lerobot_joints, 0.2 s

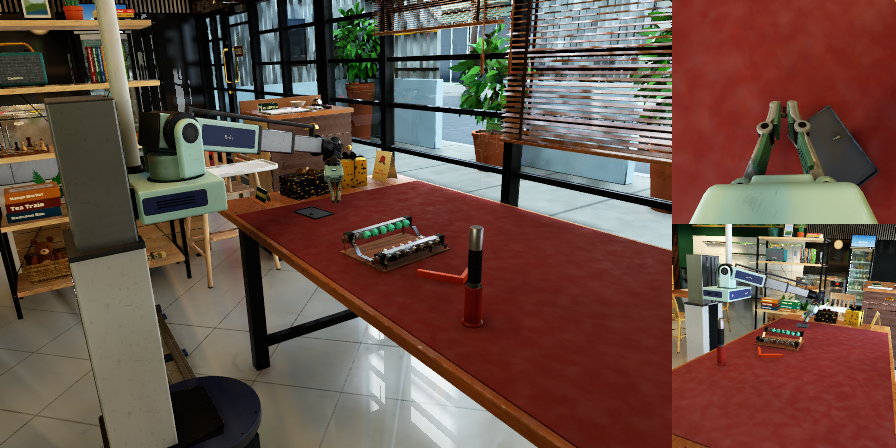R joints -24 78 152 152 -25 -108 -44, 670 173 76, -28 -57 -77, -91 41 3, 8. Torso joints 685. Base. Camera -264 -1492 593, 46 83 -31, 87 -50 -4
{"j1.pos": -23.6, "j2.pos": 77.7, "j3.pos": 152.0, "j4.pos": 151.8, "j5.pos": -25.1, "j6.pos": -108.3, "j7.pos": -44.1, "grip.pos": 8, "t1.pos": 685.0, "forward.pos": 0.0, "left.pos": 0.0, "turn_left.pos": 0.0}

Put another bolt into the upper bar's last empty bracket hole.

{"j1.pos": -18.1, "j2.pos": 79.5, "j3.pos": 143.5, "j4.pos": 143.4, "j5.pos": -20.8, "j6.pos": -105.2, "j7.pos": -57.6, "grip.pos": 0, "t1.pos": 685.0, "forward.pos": 0.0, "left.pos": 0.2, "turn_left.pos": 0.0}
